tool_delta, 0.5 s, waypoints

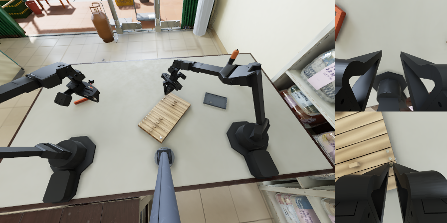R -8 599 482, -32 91 -28, -64 1 77, 6. L -385 502 360, 0 100 1, 92 1 -39, 34. Head -6 60. Camera 652, 0 87 50, 100 0 0

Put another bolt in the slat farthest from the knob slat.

R499501510500500497496 L499500501500498501499
